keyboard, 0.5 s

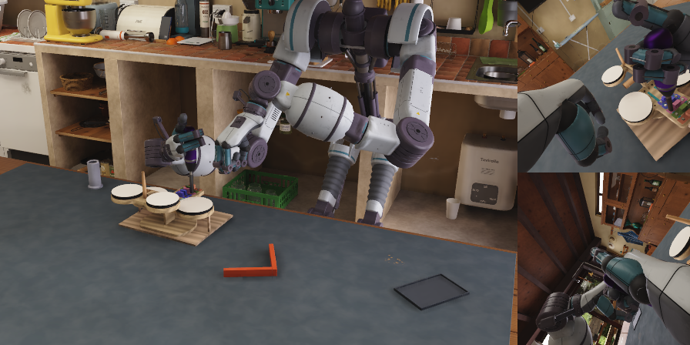R -129 521 1634, 93 -35 -10, -15 -12 -98, 0, tips 90 115 98, 31 48 96, 8 39 77. L -70 613 1553, 0 100 0, 62 0 79, 0, tips 24 -44 134, 27 -72 135, 9 -54 93. Base. Camera 1547, 0 37 93, 100 0 0

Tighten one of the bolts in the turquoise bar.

R> a2 r3 w2 q1
